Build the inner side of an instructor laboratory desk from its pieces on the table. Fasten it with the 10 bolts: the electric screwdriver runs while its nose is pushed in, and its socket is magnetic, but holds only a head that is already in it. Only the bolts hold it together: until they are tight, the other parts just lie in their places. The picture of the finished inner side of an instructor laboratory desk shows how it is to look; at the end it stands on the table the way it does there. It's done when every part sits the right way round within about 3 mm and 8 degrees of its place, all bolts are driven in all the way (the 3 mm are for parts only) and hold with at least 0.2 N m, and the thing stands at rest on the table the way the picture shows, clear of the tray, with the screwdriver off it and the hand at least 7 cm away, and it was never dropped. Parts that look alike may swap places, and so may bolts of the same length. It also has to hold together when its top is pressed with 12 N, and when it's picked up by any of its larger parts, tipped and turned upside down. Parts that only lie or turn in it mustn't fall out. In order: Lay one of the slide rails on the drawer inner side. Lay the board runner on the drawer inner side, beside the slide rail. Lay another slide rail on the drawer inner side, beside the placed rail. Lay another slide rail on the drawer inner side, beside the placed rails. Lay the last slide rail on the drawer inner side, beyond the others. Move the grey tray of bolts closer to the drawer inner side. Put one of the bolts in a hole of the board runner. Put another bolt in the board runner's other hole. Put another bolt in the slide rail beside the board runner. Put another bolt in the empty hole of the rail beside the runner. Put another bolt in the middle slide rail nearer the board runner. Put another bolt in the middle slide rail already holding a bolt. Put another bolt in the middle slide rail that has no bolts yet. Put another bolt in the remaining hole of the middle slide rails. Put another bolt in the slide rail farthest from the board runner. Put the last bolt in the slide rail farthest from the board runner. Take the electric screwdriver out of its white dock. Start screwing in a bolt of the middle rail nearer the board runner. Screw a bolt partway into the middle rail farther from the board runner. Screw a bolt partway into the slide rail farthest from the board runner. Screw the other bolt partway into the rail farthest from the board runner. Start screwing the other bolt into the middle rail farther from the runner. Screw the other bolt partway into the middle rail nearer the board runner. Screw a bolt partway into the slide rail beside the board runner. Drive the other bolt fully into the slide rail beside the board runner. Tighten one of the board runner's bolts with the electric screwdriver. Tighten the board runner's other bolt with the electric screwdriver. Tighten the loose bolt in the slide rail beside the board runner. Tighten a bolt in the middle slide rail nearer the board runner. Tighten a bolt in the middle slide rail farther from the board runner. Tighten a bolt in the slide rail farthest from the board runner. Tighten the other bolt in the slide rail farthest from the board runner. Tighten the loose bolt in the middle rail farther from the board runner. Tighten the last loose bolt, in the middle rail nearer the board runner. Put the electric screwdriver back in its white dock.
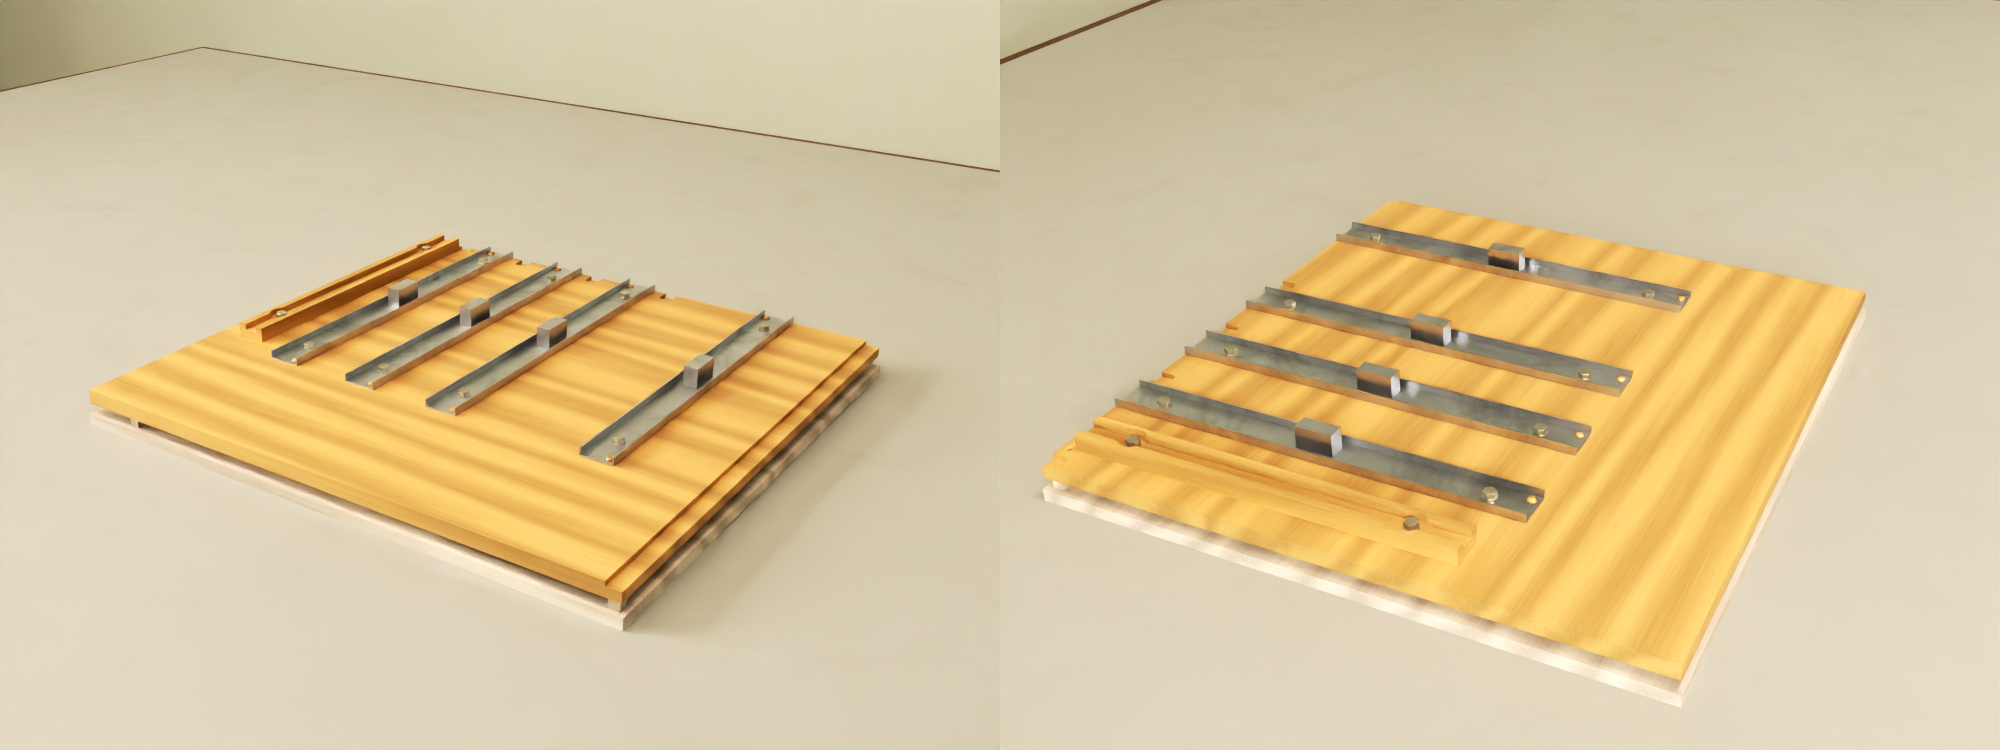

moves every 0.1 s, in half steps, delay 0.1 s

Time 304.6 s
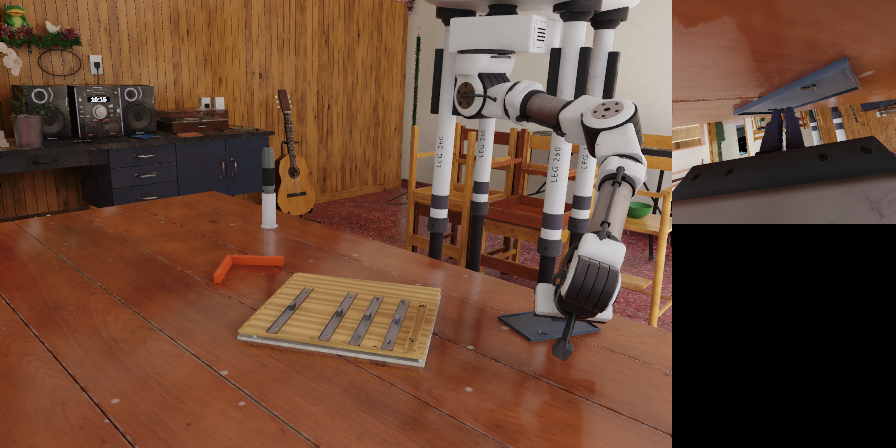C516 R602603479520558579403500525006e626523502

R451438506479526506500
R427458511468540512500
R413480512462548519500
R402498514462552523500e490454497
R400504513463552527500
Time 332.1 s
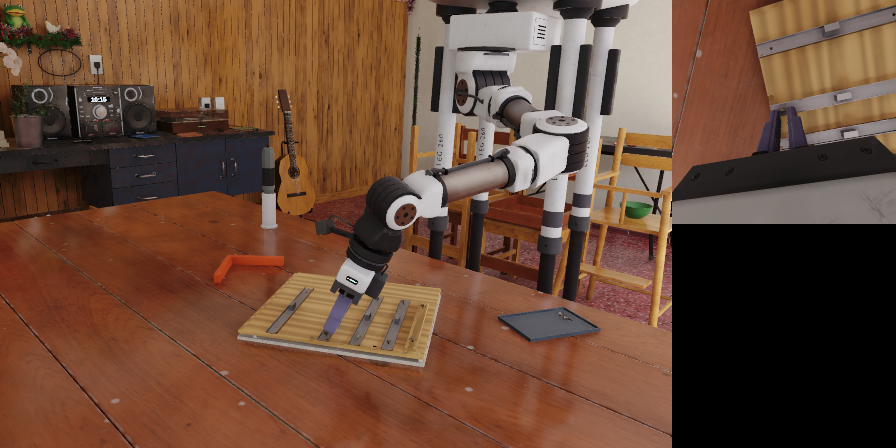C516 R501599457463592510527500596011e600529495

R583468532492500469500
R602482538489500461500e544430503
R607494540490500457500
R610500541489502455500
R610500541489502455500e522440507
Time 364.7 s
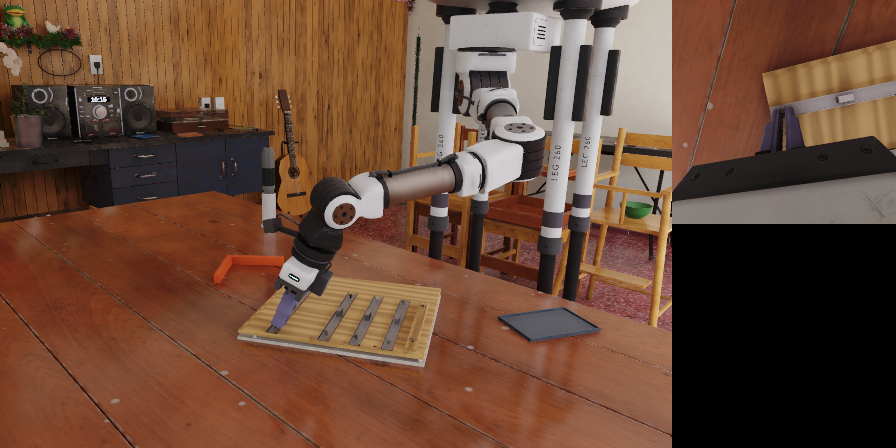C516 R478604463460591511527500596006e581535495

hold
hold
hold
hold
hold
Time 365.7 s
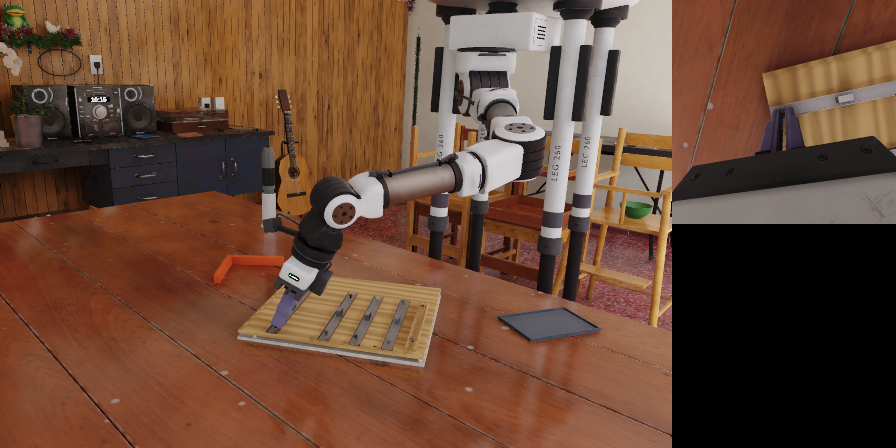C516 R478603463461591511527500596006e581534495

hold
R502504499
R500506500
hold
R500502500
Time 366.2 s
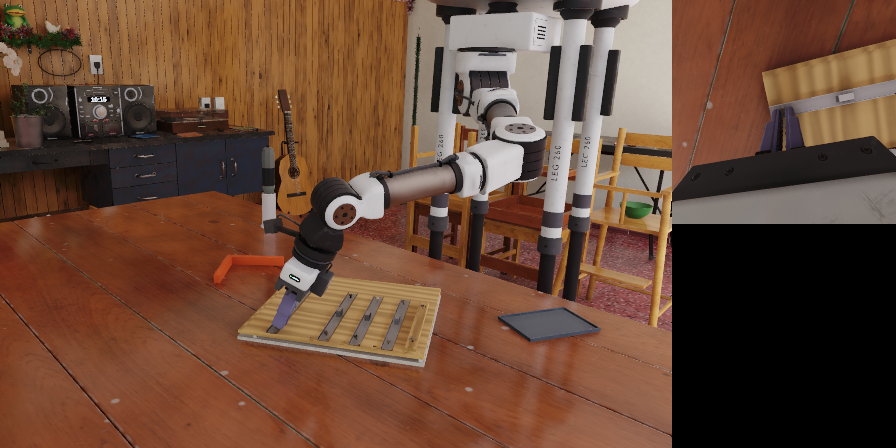C516 R478604463461591511527500596006e581535495

R500502500
hold
hold
hold
hold
R500500500500500500505
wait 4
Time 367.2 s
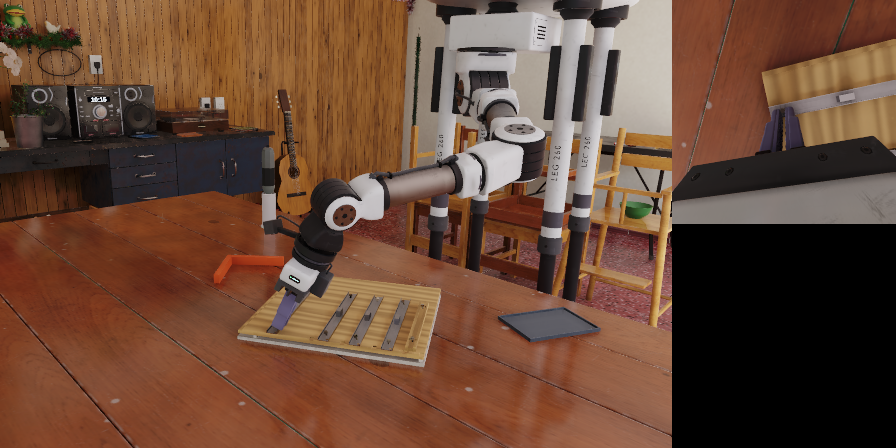C516 R478604463461591511527500596011e581535495

hold
hold
hold
hold
hold
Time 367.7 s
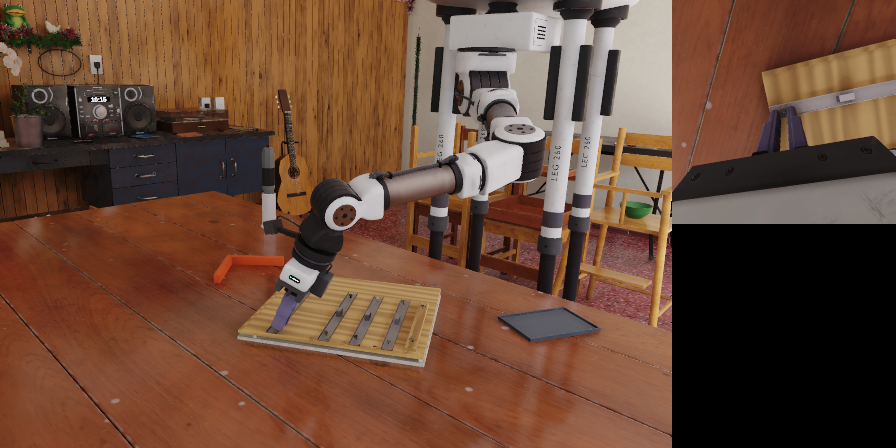C516 R478604463461591511527500596011e581535495

hold
hold
hold
hold
hold
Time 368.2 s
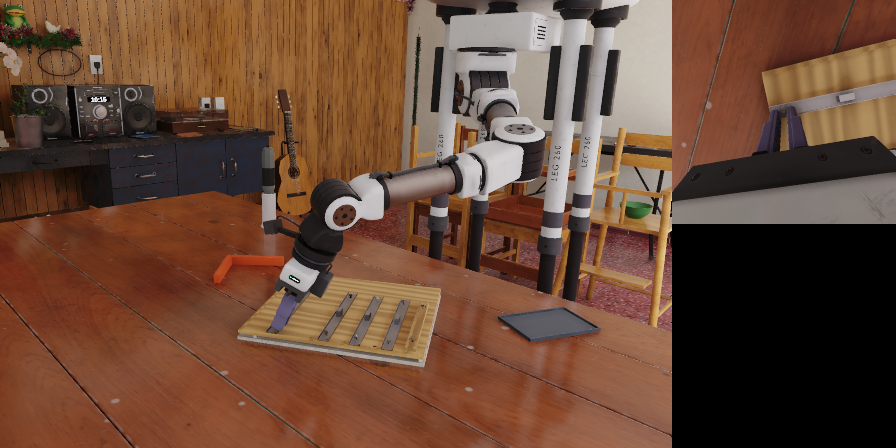C516 R478604463461591511527500596011e581535495

hold
hold
hold
hold
hold
hold
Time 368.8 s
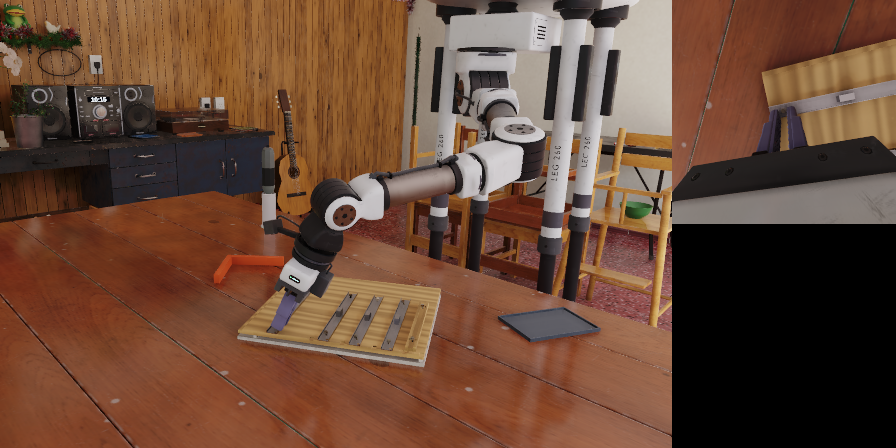C516 R478604463461591511527500596011e581535495

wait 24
R500498500
R499480503e500482496
R498458507499500498505
R497442527
R495438553499502496500
R491444578498504494500
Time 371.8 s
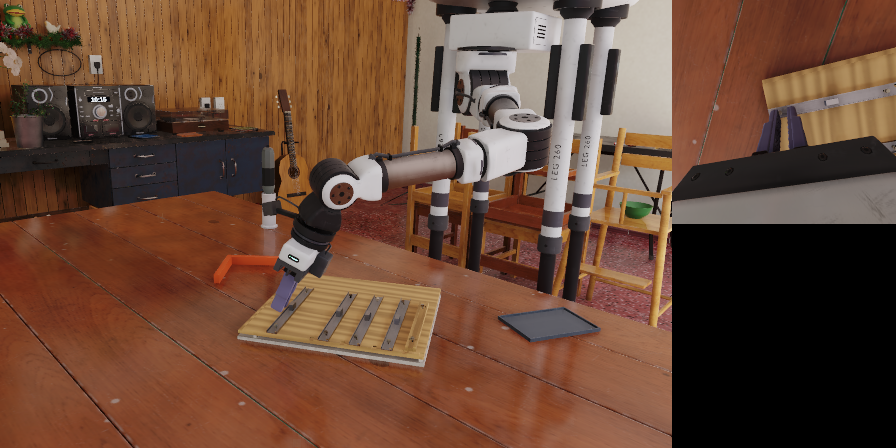C516 R477594468462592510527500596011e584528494

R488456592500504494508e506460493
R488466599500504494500
R487466599499504492500
R487468599499504492500
R487468599500504494505e480468497
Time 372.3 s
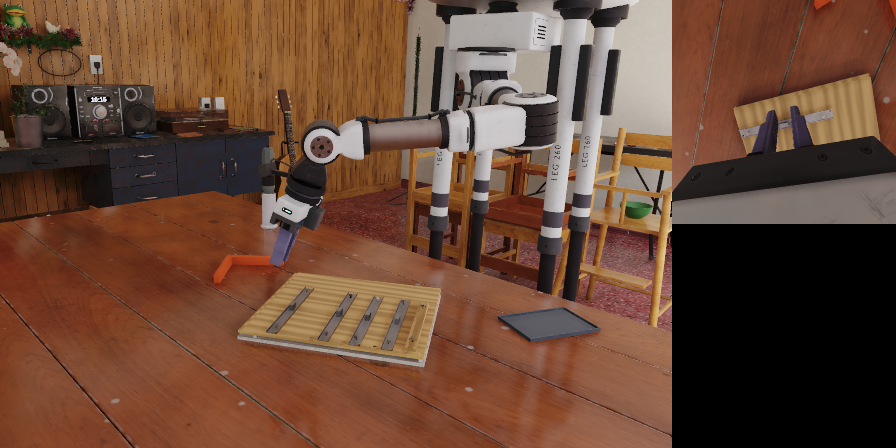C516 R475584493468594510530501595019e583520493

R487468601500504494500
R487468601499504492503
R487466599497506493500
R487468601497506493503e455468505
R485468602500504494500
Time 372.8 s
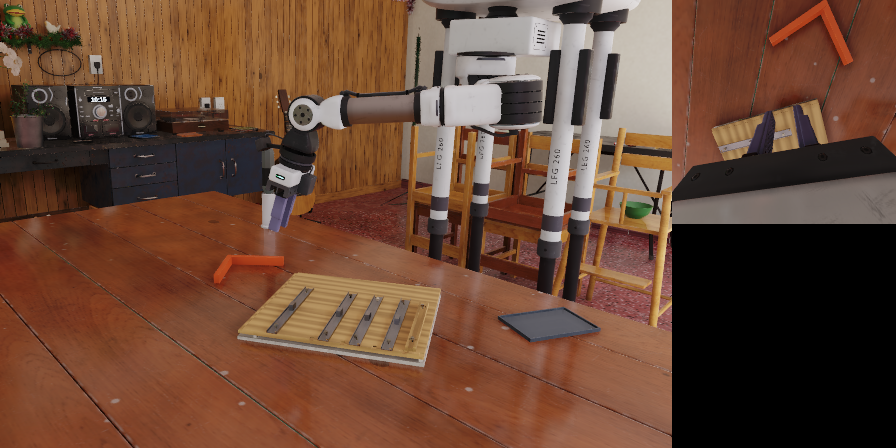C516 R472575520474596508534501594030e574511493

R487468601500504494503
R487470601499504492500e440470512
R487466599497504493503
R485468600497504493500
R487472601497504493503e431474526
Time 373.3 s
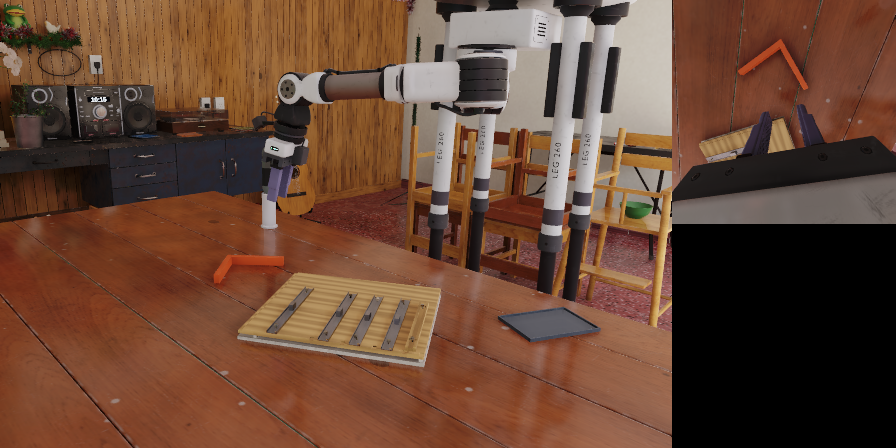C516 R469567546481598507537501593036e558504497

R487468601498504494500
R487466601498504494500
R487464601500504494500e425470539
R487470601499504492505
R487470599497504493500
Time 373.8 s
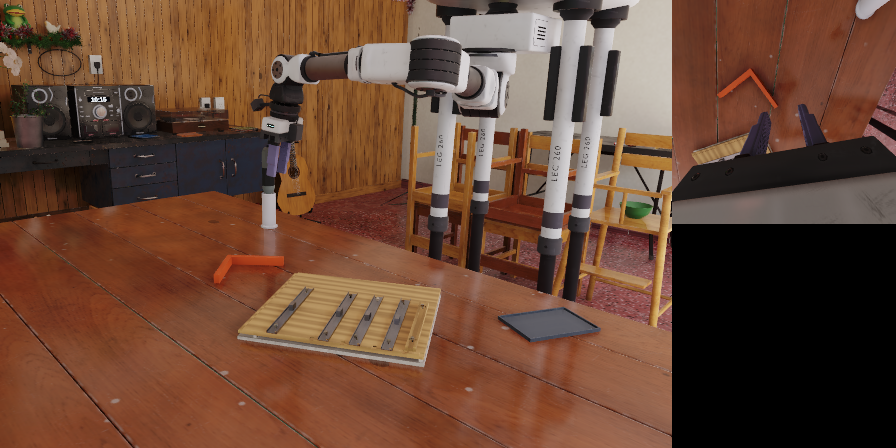C516 R466558573487599506540500592044e539496507

R487470599497504493503
R487470599498504494500e430476563
R487470599498504494503
R487470599498504494500
R485468600498504494503e437480576
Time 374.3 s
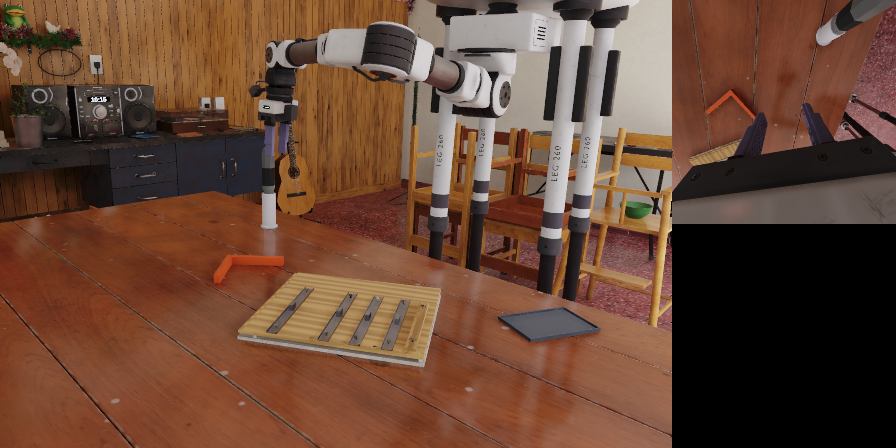C516 R464551596492600503543500590050e524492521

R487468599497506493500
R488470597497504493500
R491472589498504494500
R491474578497504497503e465484571
R492478563499502496500
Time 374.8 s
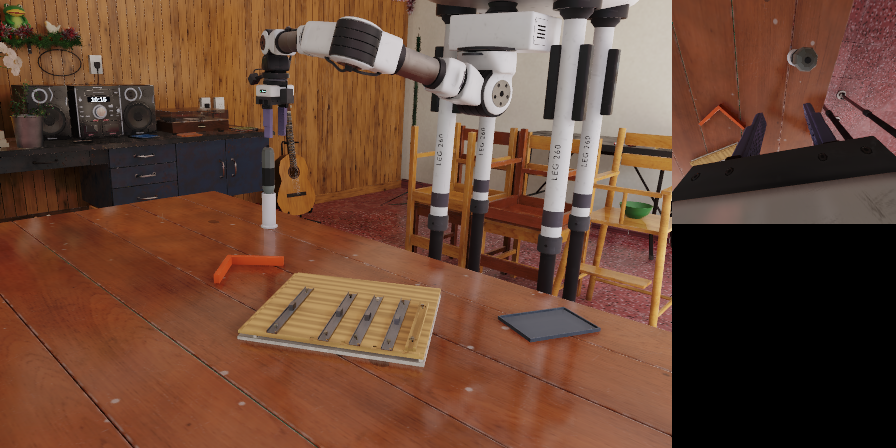C516 R461543623499600500547500588056e508487545

R494484547499502498500
R497492527
R500498511500500500500
R499500503
hold
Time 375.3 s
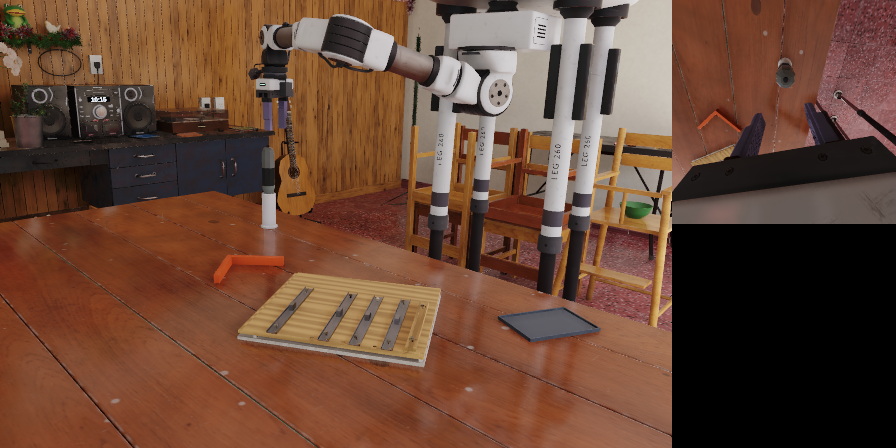C516 R460540630500600500547500588056e506486552

R499500498
hold
hold
hold
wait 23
R494508507500508500500
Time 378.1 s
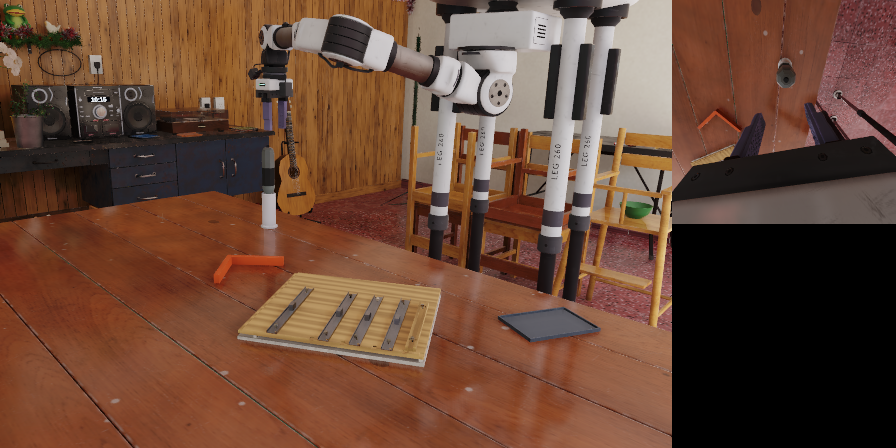C516 R460540630500600500547500588056e506486552

R486520514500516500503
R478532521500524500500
R473540525500530500500
R477548524500526500500e485526529
R485558516500518500503
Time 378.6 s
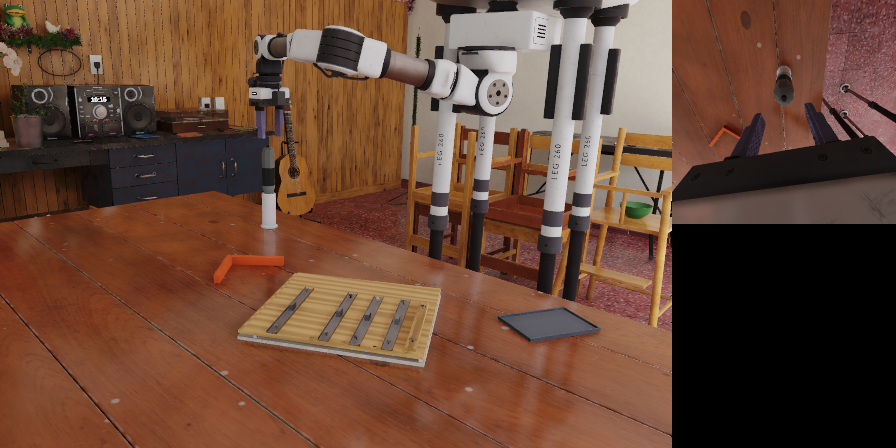C516 R455549635500600500564500576059e502492558

R492564507500510500495
R497566503
R499564503e496526500
R499556503501500502505
R500544500
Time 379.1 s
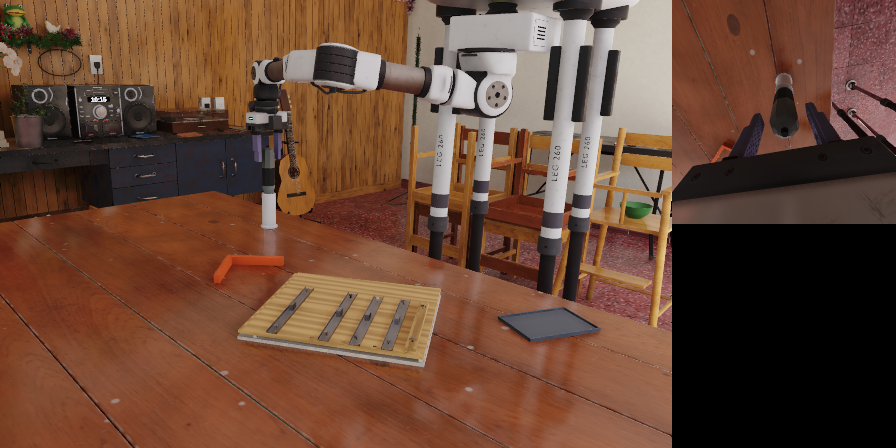C516 R454565636500600500568500573054e500500559

R499534498
R499522498
hold
hold
R500498500500500500460
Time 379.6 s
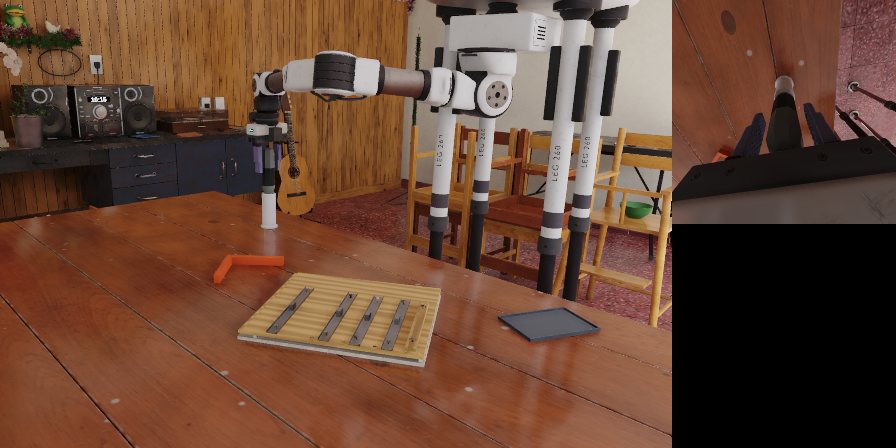C516 R454570636500600500568500573054e500503559

R500500500500500500460
R500500500500500500460
hold
R500500500500500500461
hold
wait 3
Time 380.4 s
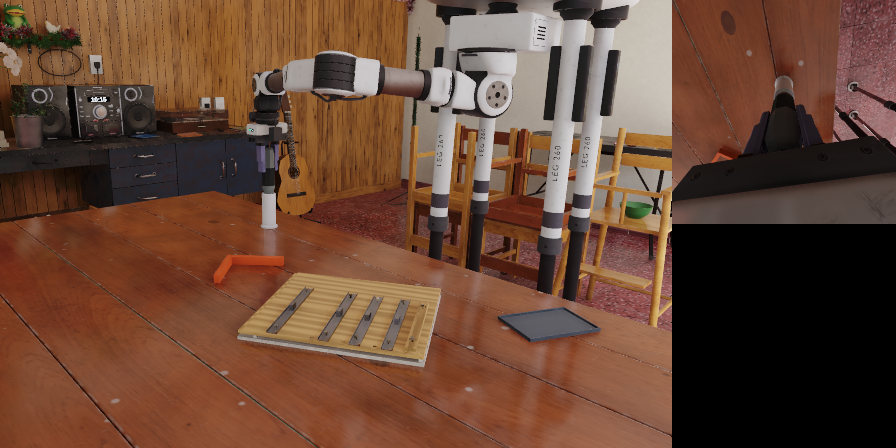C516 R454570636500600501568500573034e500503559

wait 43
R500486500
R500462500
R500432500e503460503
R501410502
R500398500
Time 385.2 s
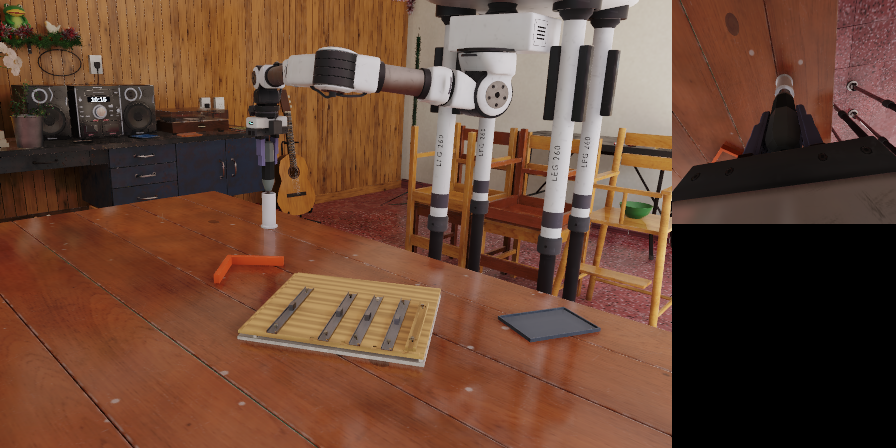C516 R454561636500600500568500573033e501497559

R500398500e509452507
R502396495
R508396488e515448499
R519416465500496500500
R532446438500494500500
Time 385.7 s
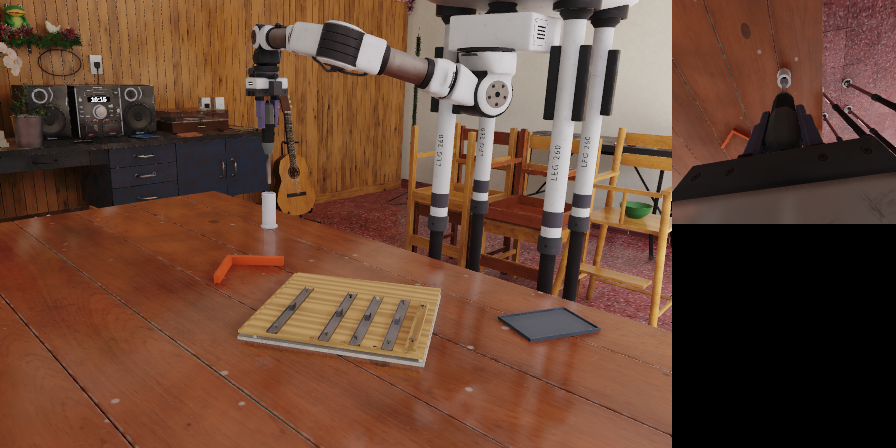C516 R455535634500600500568500574033e504485557

R543476417500492500500e541482418
R549496410500492500500
R553506409499492498500e551496410
R553510409499492498500
R553510409499490498500e562500416
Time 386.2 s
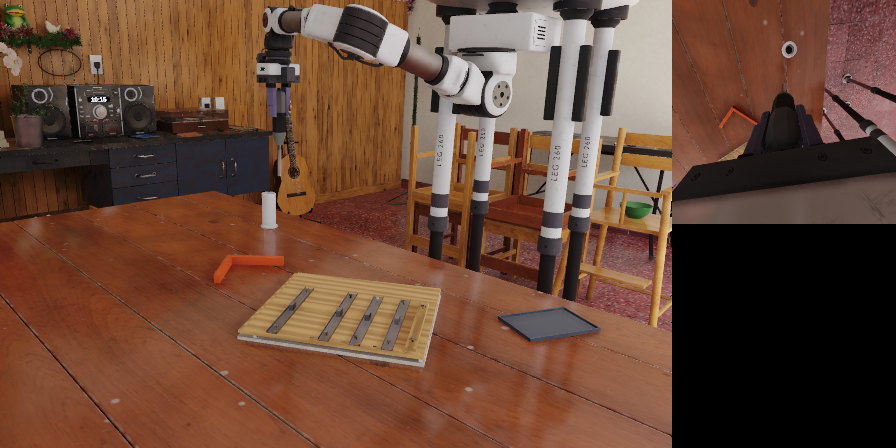C516 R466531612500600500562500578033e516483534

R550510408500490500500
R550510408500492500500
R550510408500492500500e575506426
R550512408499492498500
R550512408499492498500
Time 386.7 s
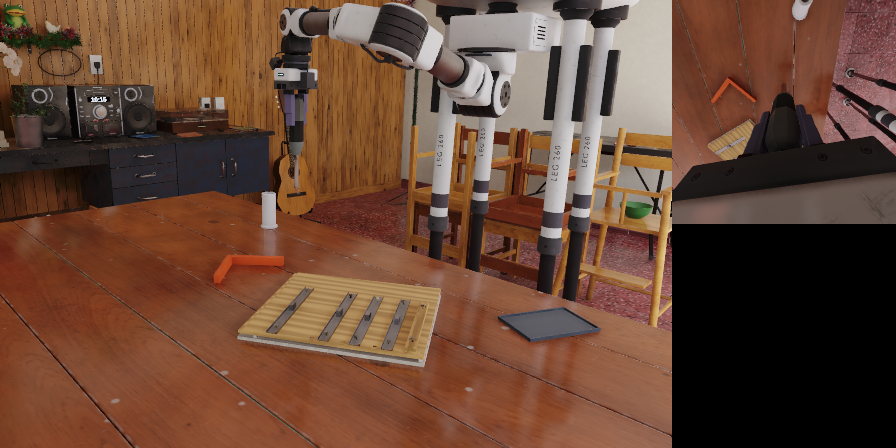C516 R479534588499600500556500583033e535484514

R553512409499490498500e589514442
R553510409500490500500
R551508410500492500500
R551508410500492500500e596516459
R551510410500492500500
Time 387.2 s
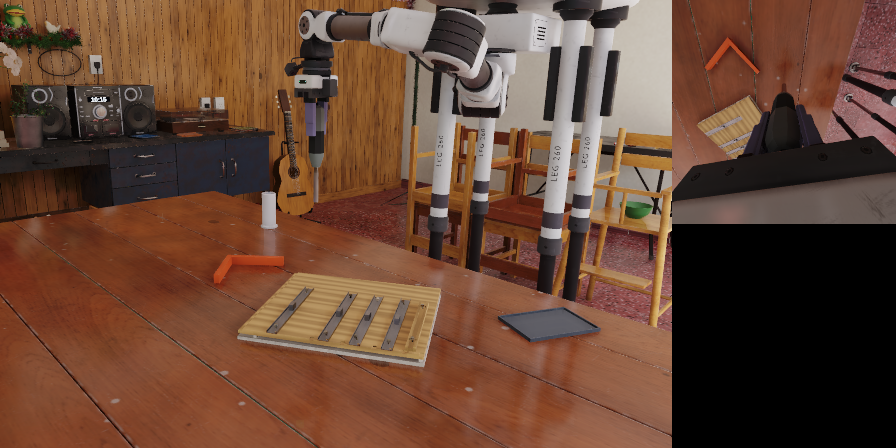C516 R492537564500600500549500587033e559489500

R551510410499492498500
R551508410499492498500e597520478
R550508408500490500500
R550508408500490500500e597518491
R551508410499492498500
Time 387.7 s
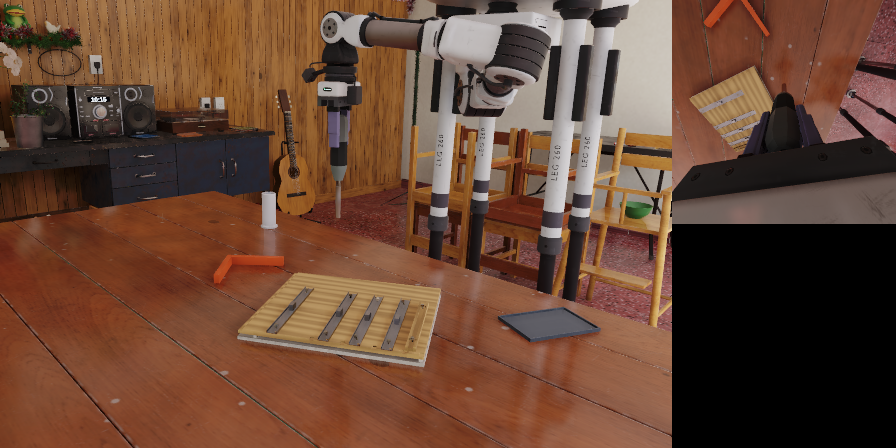C516 R505540540500600500542500591033e585495494

R549508410499492498500
R549510409500492500500e584520506
R550508406498490501500
R550508408498490501500
R549508410500492500500e565516514
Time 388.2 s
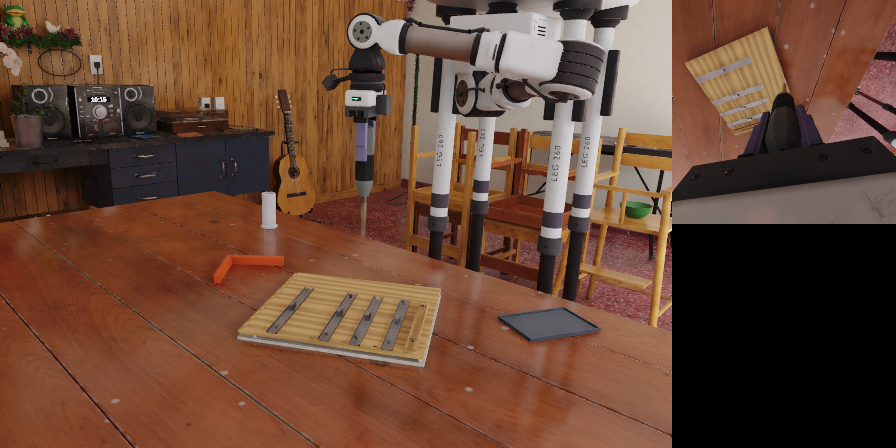C516 R518543515500600500535500594033e606501495

R550510412500492500500e562504517
R549518415500492500500e557482521
R547530420499492498500
R536544437499494498500e535510512
R520556462498496501500
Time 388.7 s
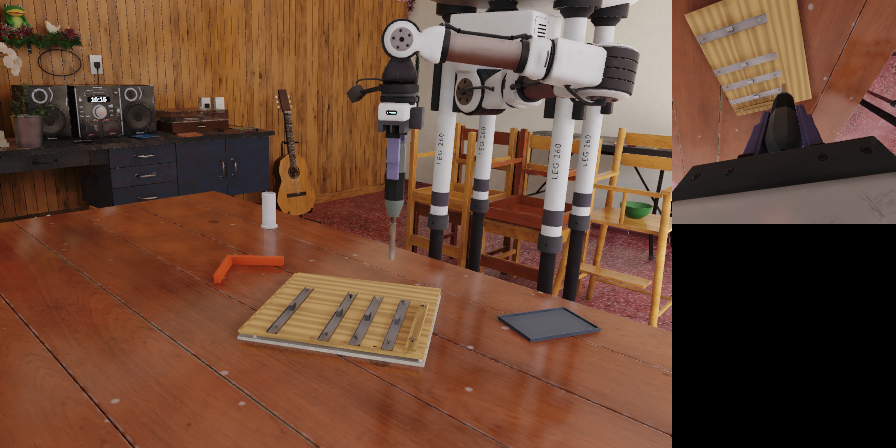C516 R530549493500600500528500596033e620502499

R509556484
R505548496
R501530502
R498512501
hold
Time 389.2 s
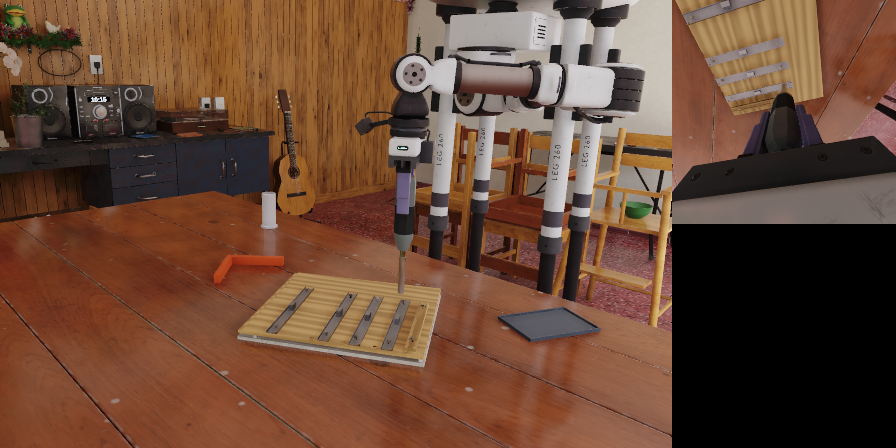C516 R532562490500600500527500596033e621508499

R500496500
hold
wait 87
R496498501500500496500
R489498504498500490500
R479498508496500484500e450472483
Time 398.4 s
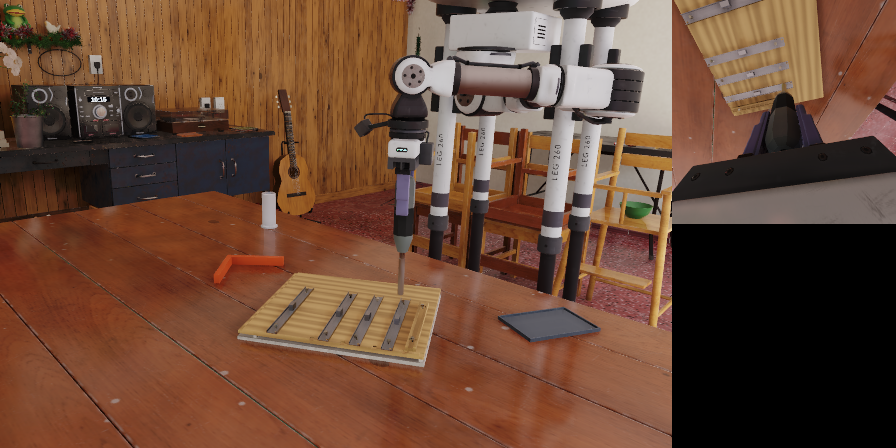C516 R531562490502600500527500596033e619507498

R471500509494500479500
R468504510493500475500
R466510511493500475500
R468512510493500477500e417470489
R471512509493500477500e419456497
